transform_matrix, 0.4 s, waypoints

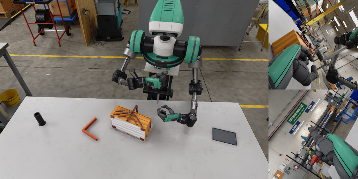R 438 73 412, -72 66 21, 69 72 13, 0, tips 68 94 80, 22 33 67, 5 30 59, -11 27 54, -27 33 66. L 487 54 163, -55 -81 19, -83 55 -4, 4, tips 17 -33 106, 18 -61 108, 7 -44 74, -10 -40 66, -21 -39 59. Base. Camera 1273 101 1053, -70 -19 -69, -26 97 -1
right matrix: 0.065 0.686 -0.725 0.438 -0.242 0.716 0.655 0.073 0.968 0.133 0.212 0.412; gripper: 0.000; thumb: 0.068 0.094 0.080; index: 0.022 0.033 0.067; middle: 0.005 0.030 0.059; ring: -0.011 0.027 0.054; little: -0.027 0.033 0.066
left matrix: 0.071 -0.831 -0.551 0.487 0.181 0.554 -0.812 0.054 0.981 -0.042 0.190 0.163; gripper: 0.004; thumb: 0.017 -0.033 0.106; index: 0.018 -0.061 0.108; middle: 0.007 -0.044 0.074; ring: -0.010 -0.040 0.066; little: -0.021 -0.039 0.059
base: 0.000 0.000 0.000

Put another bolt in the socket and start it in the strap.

right matrix: 0.060 0.685 -0.726 0.450 -0.239 0.716 0.656 -0.004 0.969 0.134 0.207 0.409; thumb: 0.064 0.096 0.080; index: 0.022 0.034 0.062; middle: 0.006 0.033 0.057; ring: -0.011 0.029 0.050; little: -0.027 0.035 0.061
left matrix: -0.093 -0.909 -0.405 0.491 -0.122 0.414 -0.902 0.049 0.988 -0.035 -0.150 0.157; middle: 0.006 -0.044 0.074; ring: -0.010 -0.040 0.065
